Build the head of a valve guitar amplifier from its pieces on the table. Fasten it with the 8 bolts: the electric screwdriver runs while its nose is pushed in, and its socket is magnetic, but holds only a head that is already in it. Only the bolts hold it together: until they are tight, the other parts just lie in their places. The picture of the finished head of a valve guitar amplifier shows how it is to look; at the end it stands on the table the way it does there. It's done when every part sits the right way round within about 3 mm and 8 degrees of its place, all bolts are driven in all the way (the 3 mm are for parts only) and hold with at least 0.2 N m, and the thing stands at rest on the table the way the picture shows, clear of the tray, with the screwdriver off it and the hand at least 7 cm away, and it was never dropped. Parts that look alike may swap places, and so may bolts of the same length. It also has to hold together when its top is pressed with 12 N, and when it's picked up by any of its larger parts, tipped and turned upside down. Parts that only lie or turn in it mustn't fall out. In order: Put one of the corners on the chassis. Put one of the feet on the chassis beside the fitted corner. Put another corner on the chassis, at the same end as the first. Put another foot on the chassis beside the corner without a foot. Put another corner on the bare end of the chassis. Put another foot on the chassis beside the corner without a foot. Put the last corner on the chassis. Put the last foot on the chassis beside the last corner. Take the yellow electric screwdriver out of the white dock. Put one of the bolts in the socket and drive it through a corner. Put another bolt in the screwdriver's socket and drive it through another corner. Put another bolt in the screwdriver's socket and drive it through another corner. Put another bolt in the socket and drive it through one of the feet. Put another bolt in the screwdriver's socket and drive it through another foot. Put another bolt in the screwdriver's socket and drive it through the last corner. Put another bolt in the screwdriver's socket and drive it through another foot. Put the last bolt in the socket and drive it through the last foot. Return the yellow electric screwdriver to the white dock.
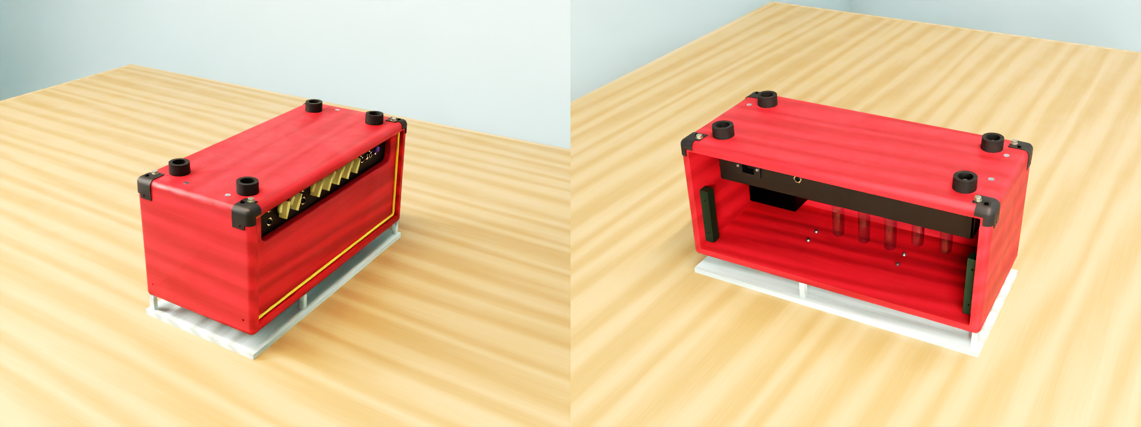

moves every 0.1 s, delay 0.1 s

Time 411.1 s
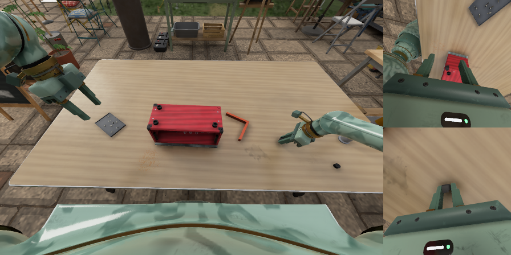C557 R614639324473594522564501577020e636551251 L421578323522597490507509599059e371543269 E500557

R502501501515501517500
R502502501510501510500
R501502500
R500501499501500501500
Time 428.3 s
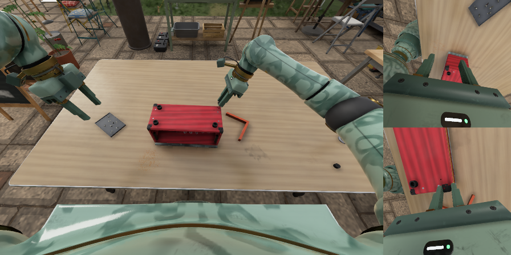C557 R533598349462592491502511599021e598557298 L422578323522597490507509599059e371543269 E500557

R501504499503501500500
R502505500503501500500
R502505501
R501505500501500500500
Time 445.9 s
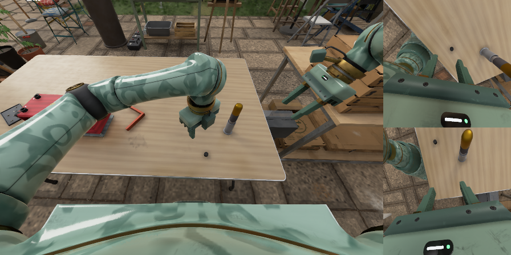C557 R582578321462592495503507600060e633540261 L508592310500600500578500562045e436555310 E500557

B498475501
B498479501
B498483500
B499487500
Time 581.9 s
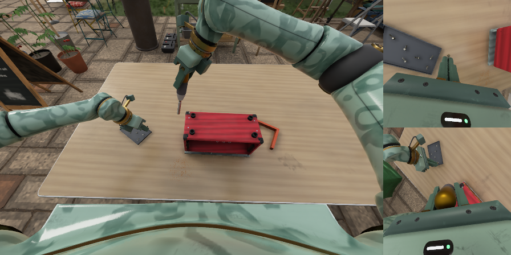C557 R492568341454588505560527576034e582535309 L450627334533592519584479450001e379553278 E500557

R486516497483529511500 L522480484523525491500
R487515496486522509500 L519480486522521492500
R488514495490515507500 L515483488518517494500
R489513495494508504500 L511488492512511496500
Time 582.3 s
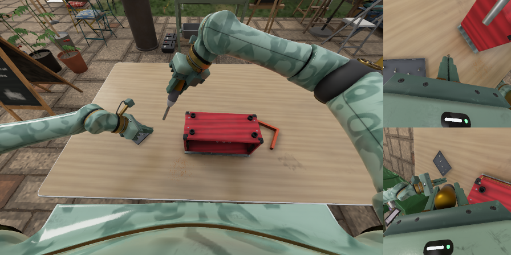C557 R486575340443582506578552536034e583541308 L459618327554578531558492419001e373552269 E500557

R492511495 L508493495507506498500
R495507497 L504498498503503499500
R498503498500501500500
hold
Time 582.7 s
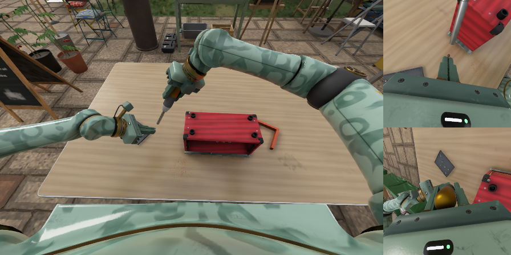C557 R482580339440580506578556527034e582545308 L462615325561572534548500412001e372552267 E500557

L500499499
R501499499
hold
R500499499
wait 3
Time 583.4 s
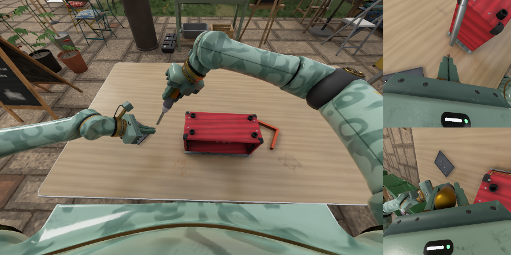C557 R482581339440580507578556526034e581545308 L462615325561572533548500412001e372552267 E500557

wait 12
R500499499
R499501498
R498503497
R498503497
R498503497
R498503496
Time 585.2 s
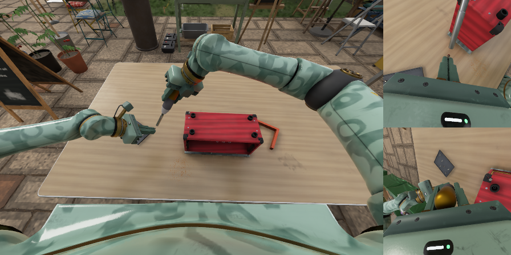C557 R481582338440580507578556526034e581546308 L462615325561572533548500412001e372552267 E500557

R498503496
R498502497500499501500
R497502497
R498502498
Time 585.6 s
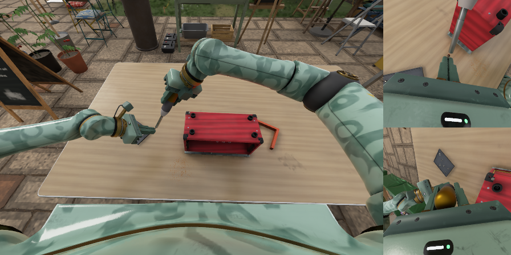C557 R480584337440580506578557527034e581547308 L462615325561572533548500412001e372552267 E500557

R498502498
R499501498
R499501499
R499501499
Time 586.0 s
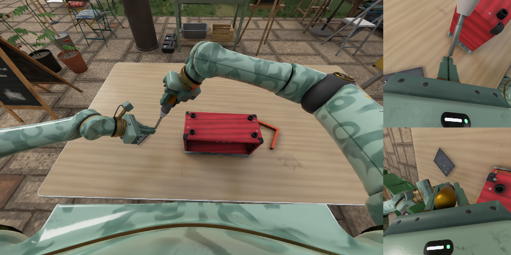C557 R479585336440580506578557527034e580548308 L462615325561572533548500412001e372552267 E500557

R500499499 L500499499
R500498499
hold
hold
L500499500
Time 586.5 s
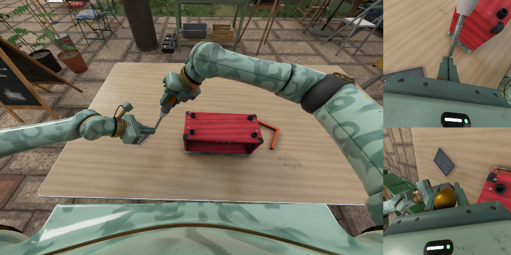C557 R479585336440580506578557527034e580548308 L462615325561572533548500412001e372552267 E500557

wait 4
R500499500
R499499501500501500500
R498499500
R498498499
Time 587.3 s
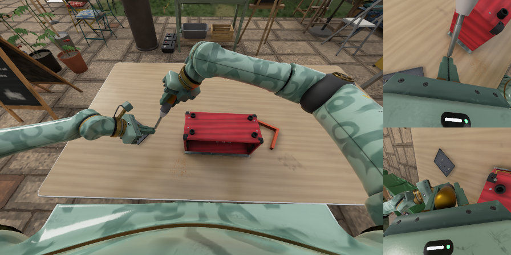C557 R478585337440580507578557526034e580548308 L462615325561572533548500412001e372551267 E500557

R499498498
R500499497
hold
R501500498
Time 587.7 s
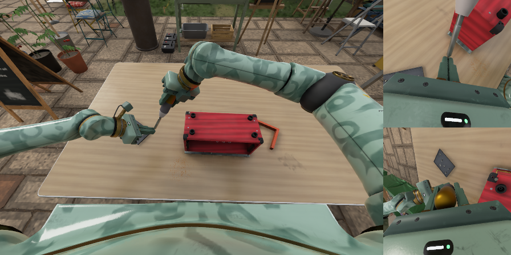C557 R478585336440580507578556526034e579548308 L462615325561572533548500412001e372551267 E500557

R501501499
R501501500
R500500501
R499499501
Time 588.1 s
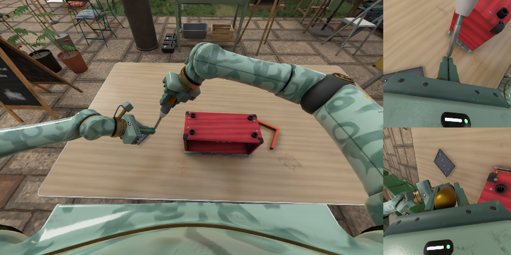C557 R479585336439579507578557526034e580548308 L462615325561572533548500412001e372552267 E500557

R498499499503495501500
R497498498507490503500
R498498497508487505500
R499498497508486505500
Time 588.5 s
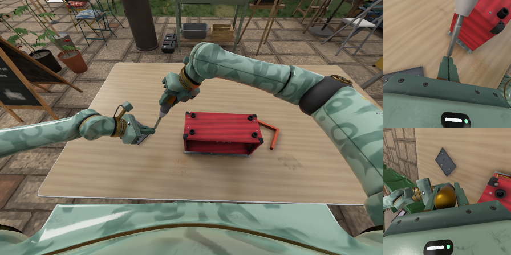C557 R478585336437578506574556537034e580550308 L462615325561572533548500412001e372551267 E500557

R500499497508486506500
R500499498508486506500
R500500498508486505500
R499499499508486505500
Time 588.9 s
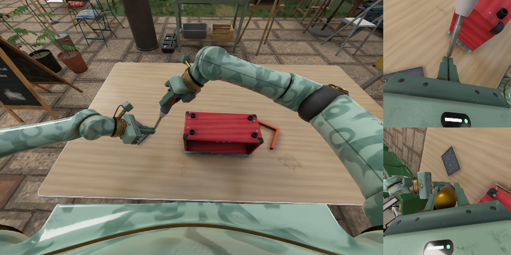C557 R478585336431572502559555558034e581554306 L462615325561572533548500412001e372551267 E500557

R499499499508486505500
R499499499508486505500
R499498498509486505500
R499498498509486505500
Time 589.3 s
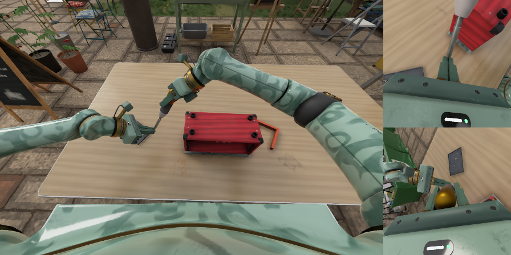C557 R477585336426567495541551576034e581559304 L462615325561572533548500412001e372551267 E500557

R499499497508486505500
R499500497508486505500
R499499497509486505500
R499499497508486505500
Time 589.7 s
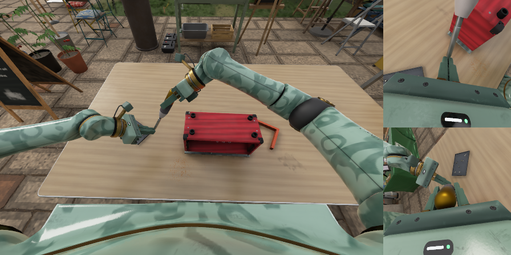C557 R477585335423563488521542589034e580562303 L462615325561572533548500412001e372552267 E500557

R499500498508486505500
R500500498508486505500
R500500498506490503500
hold
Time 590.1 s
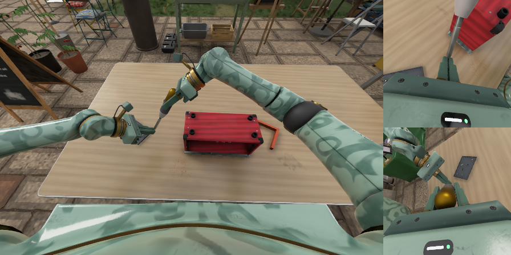C557 R477585334422560480499531595034e577565303 L462615325561572533548500412001e372552267 E500557

hold
hold
hold
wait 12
L501499500500500500514
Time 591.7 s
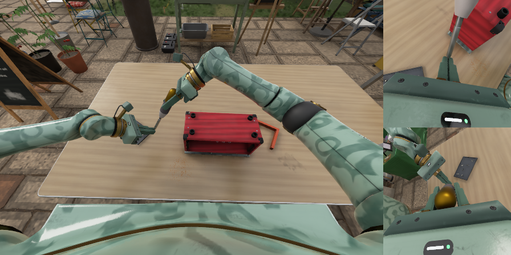C557 R477585334422560480498530595034e577565303 L462615325561572533548500412001e372552267 E500557

L501499500500500500506
R499498499 L500500499500500500496
hold
hold
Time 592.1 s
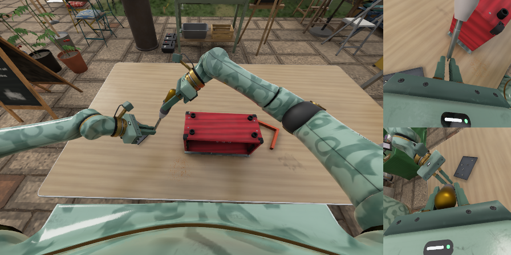C557 R477585334423560479498530595034e576565303 L462615325561572533548500412011e372552267 E500557

L498499498
L497498497
L493495495
L489492493
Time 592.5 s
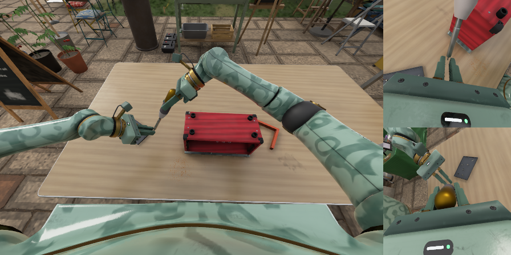C557 R477585334423560479498530595034e576565303 L461614324561572533548500412011e372551266 E500557

L488492493
L490493494
L494496496
hold
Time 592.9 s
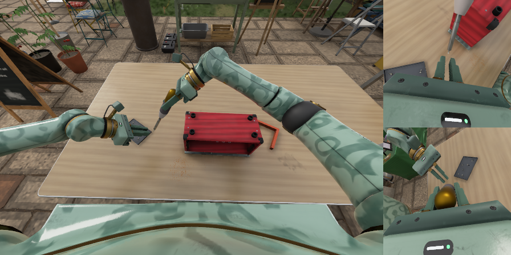C557 R477585334423560479498530595034e576565303 L456611322561572533548500412011e369548262 E500557

hold
hold
hold
hold
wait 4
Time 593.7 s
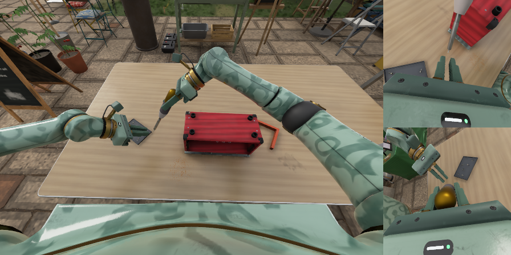C557 R477585334423560479498530595034e576565303 L456611321561572533548500412011e369547261 E500557

hold
hold
hold
hold
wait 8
